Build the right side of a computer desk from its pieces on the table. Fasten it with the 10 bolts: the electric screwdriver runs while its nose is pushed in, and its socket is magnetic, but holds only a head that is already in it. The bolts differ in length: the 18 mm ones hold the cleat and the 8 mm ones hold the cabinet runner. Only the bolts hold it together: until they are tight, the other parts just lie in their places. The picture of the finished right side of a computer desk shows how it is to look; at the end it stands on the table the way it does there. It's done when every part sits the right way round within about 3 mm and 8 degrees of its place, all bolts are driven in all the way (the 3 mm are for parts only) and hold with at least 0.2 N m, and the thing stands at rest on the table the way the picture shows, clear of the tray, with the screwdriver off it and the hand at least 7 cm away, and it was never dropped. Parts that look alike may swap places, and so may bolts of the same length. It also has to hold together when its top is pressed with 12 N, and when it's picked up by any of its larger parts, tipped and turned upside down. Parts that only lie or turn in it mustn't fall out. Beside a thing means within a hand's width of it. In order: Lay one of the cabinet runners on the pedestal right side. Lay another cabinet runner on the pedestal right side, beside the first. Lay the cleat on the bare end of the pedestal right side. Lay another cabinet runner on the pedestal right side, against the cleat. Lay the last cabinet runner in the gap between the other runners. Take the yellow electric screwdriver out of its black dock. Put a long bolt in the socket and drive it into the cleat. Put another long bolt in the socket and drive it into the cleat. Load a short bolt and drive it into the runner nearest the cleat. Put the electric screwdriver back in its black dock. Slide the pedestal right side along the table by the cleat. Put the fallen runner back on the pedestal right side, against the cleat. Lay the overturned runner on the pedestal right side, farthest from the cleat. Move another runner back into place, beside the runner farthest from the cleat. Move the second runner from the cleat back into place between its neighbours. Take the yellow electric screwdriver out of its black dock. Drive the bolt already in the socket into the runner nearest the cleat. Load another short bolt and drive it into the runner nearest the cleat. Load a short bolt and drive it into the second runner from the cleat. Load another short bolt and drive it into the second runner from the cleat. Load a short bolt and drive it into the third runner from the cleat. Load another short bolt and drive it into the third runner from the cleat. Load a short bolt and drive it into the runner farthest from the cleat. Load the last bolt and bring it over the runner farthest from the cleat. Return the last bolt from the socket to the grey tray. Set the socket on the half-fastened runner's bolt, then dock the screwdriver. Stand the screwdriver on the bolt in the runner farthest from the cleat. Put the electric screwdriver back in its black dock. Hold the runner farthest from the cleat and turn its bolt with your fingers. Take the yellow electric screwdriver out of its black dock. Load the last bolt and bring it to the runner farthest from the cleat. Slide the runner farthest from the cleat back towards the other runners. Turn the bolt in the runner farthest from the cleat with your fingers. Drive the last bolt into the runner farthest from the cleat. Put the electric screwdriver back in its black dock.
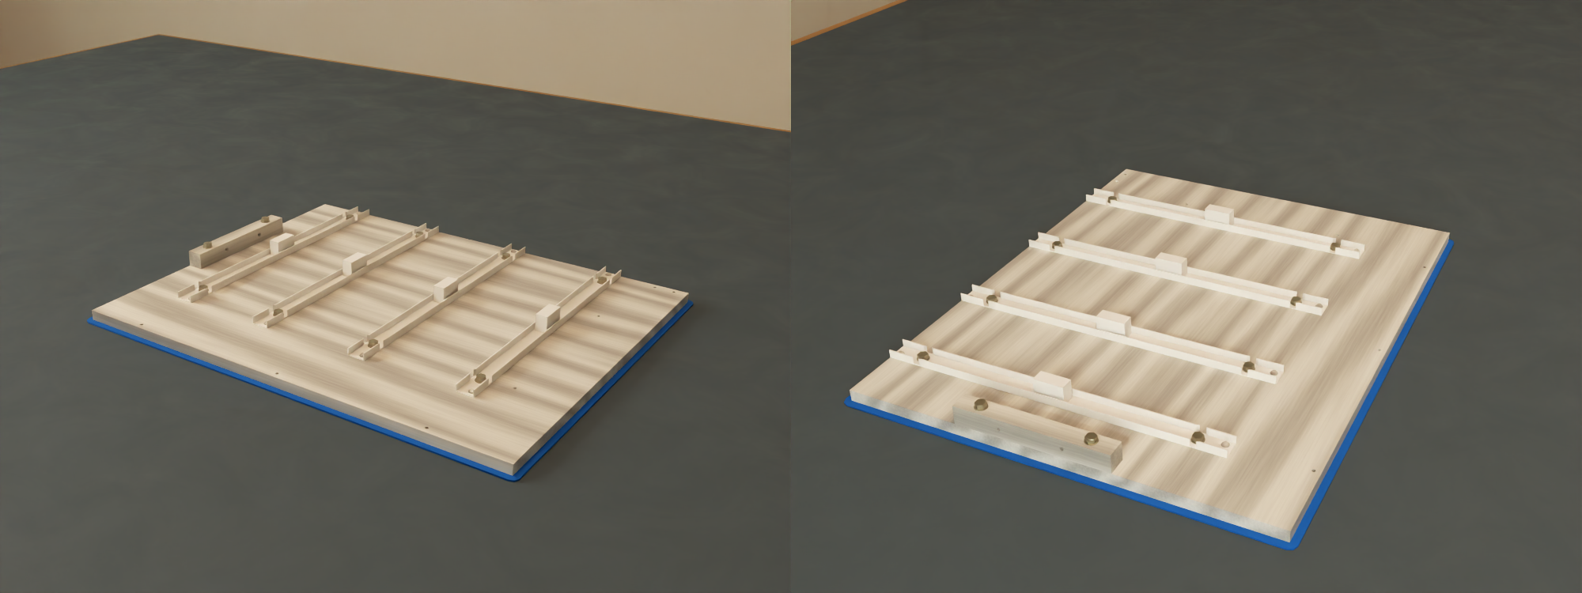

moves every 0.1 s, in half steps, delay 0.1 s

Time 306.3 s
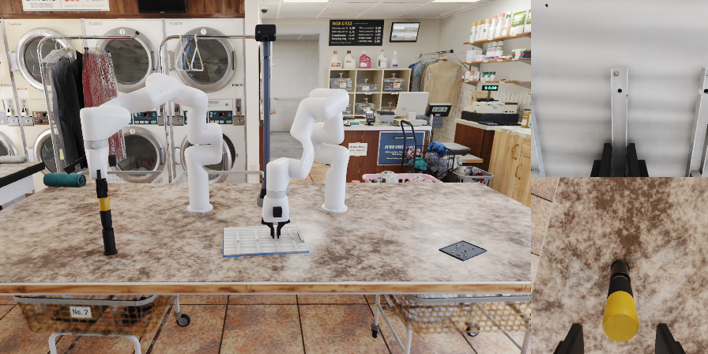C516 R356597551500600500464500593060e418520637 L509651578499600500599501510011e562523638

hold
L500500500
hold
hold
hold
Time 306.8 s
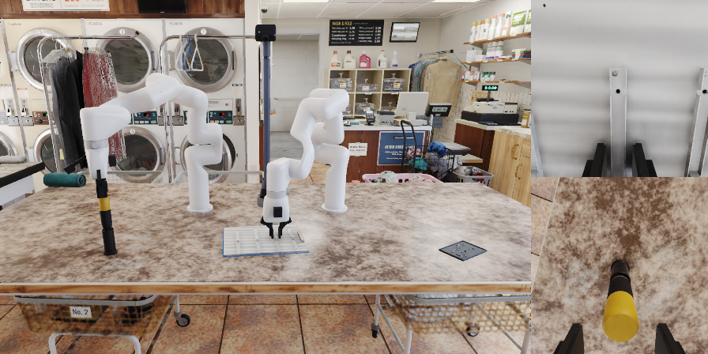C516 R356597551500600500464500593060e418520637 L510651578499600500599501510022e562523638

hold
hold
hold
hold
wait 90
R500506500 L500494500
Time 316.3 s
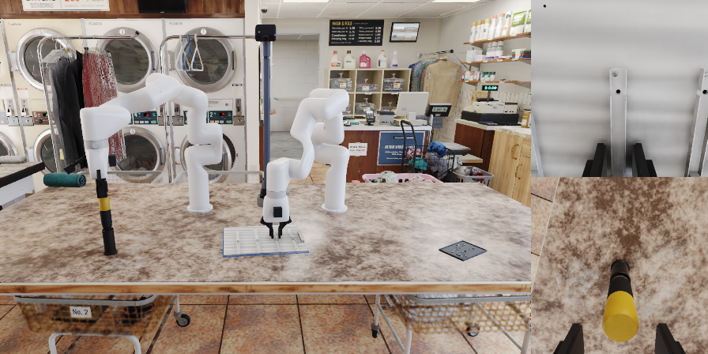C516 R356597551500600500464500593060e418520637 L510651578499600500599501510022e562523638

R500520500 L500476500
R500534502 L502458499500498500495
R500536502e510506486 L513450497500488500500
R498532501 L528454497500476500486
R502524500 L541468492501464502500
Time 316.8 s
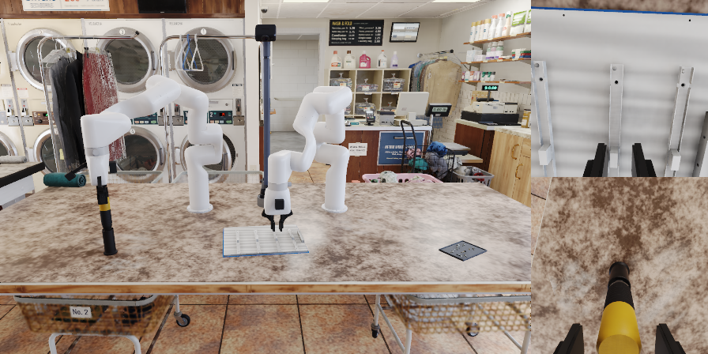C516 R356604551500600500464500593060e419521635 L512642578499600499599501517017e566520643

R500520502 L554482491501456502500
R502518500 L569486487501444502500
R502518500 L574484486501438502500
R500516500 L578484487501436502500
R500518500 L580486487501434502500
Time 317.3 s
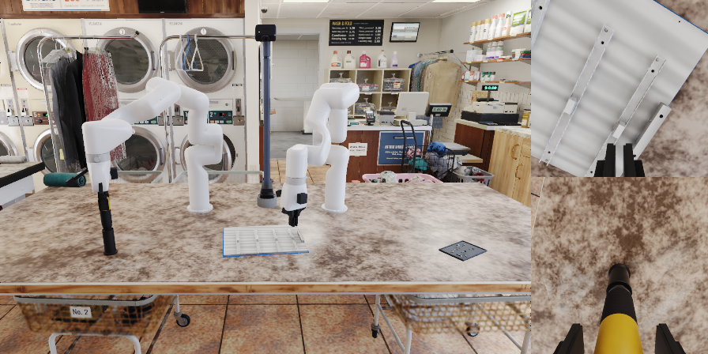C516 R356610551500600500464500593060e420521633 L529636575497600499579503562006e574517649

R500516498 L578488485501434502500
R498512500 L580490485503434503500
L580488485503434503500
R500502502500502500460 L580490485503434503500
R500500500500500500460 L578490485503434503500
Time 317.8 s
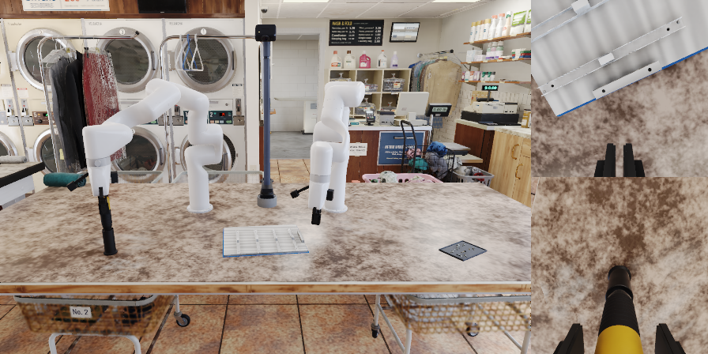C516 R356613551500600500464500593060e420522632 L550633571495600498527503596006e582515655

R500500500500500500460 L580494487503434503500
R500500500500500500460 L578494487503436503500
R500500500500500500460 L580496485503436503500
R500500500500500500463 L580494485503434503500
L578498487505434503500
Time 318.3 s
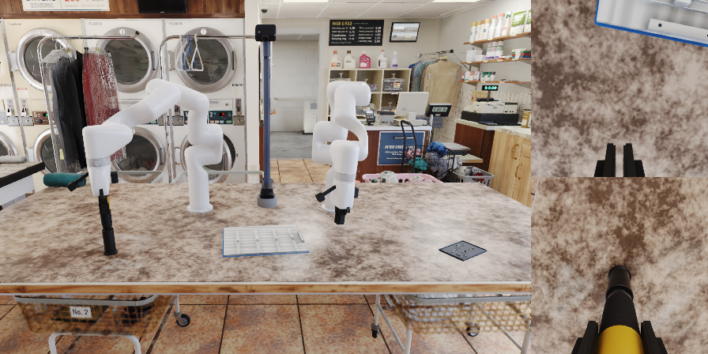C516 R356613551500600500464500593036e420522632 L572631567492600498466500594006e585515657

L578500485505436505500
L569502487505442503500
L559500488503450503500
L552500490503456503500
L556500489503454503500
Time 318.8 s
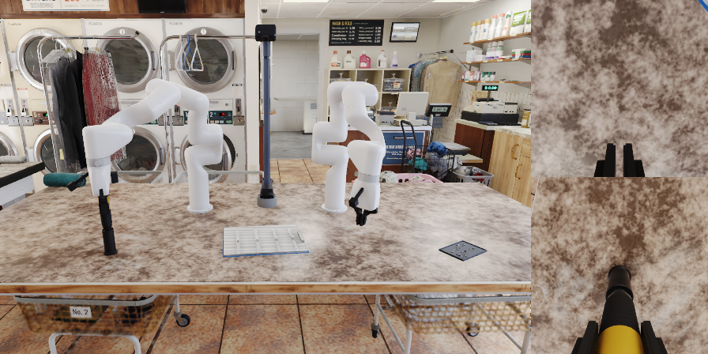C516 R356613551500600500464500593036e420522632 L592631563490599497419493559006e586515654

L564502485503446503500
L571504487505440503500
L576504486507436504500
L580506487507436504500
L578508487507436504500
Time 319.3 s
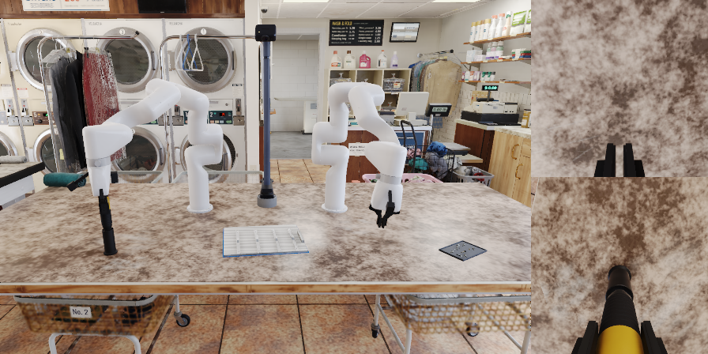C516 R356613551500600500464500593036e420522632 L609632560488599496401489511006e587516648

L578506485507436506500
L580510487509434506500e500516451
L582512488509434504500
L576512484507438504500
L581512483507434504500
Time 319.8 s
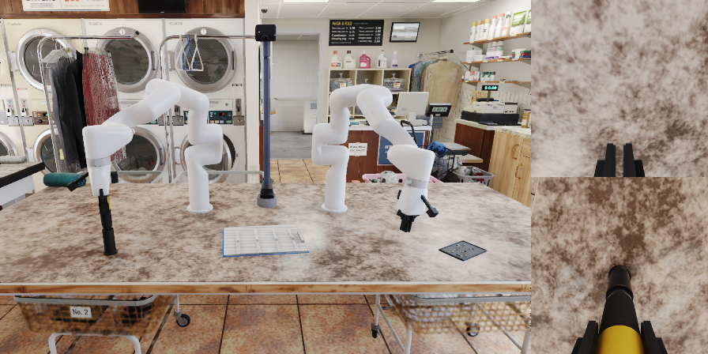C516 R356613551500600500464500593036e420522632 L633635555485599496417485446006e588522633

L580514485509434506500
L578516487509436506500
L582518488509436506500
L578518485509436504500
L576520486511436505500
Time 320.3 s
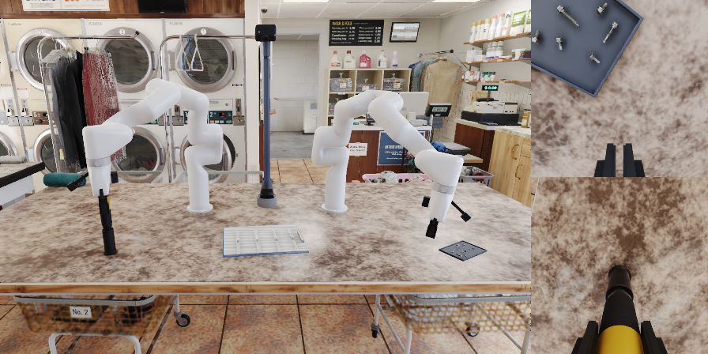C516 R356613551500600500464500593036e420522632 L655639551483598495465489407006e594531618

L578522487511436507500
L579520489509436506500
L571520487509440506500
L559520488509450504500
L546514491505464503500
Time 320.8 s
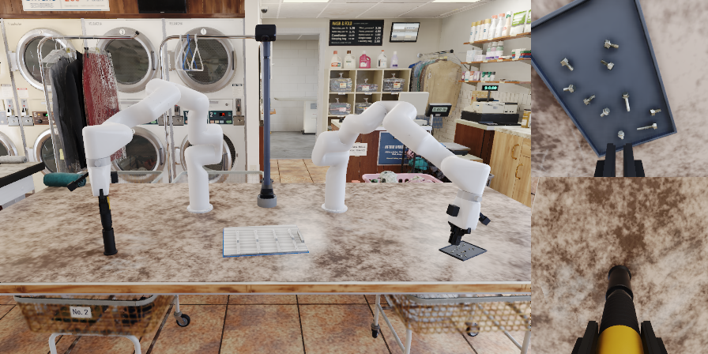C516 R356613551500600500464500593036e420522632 L673645548481598494518498402006e603543609

L528508495501478502500
L513502497500488500500
hold
hold
L500500500
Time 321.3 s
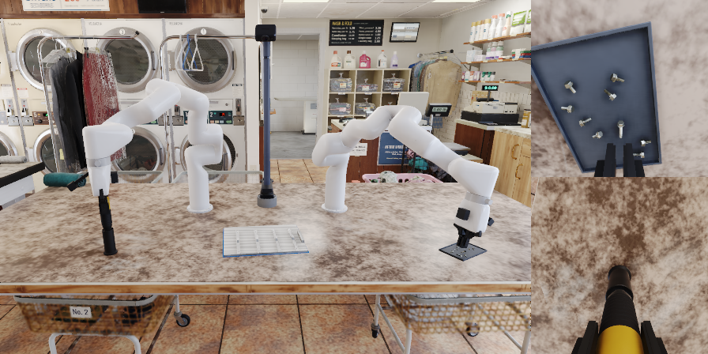C516 R356613551500600500464500593036e420522632 L679646547480598493533500405006e607548606

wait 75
L500502500
L500516498
L500528498
L500528500502500500500
L502514499
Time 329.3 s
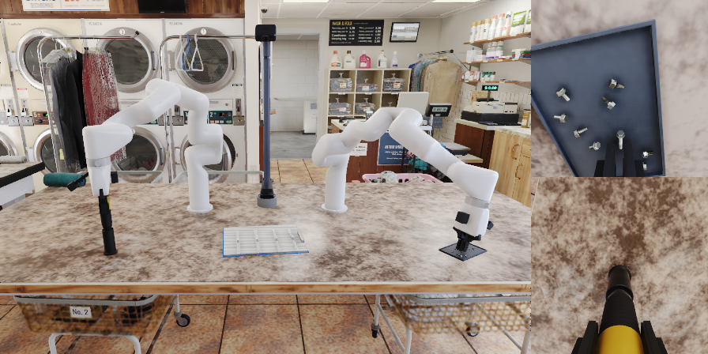C516 R356613551500600500464500593036e420522632 L678650547480598493532500405006e608549605

L502508499
L500504500
L500502500500500500495
L500496502
hold
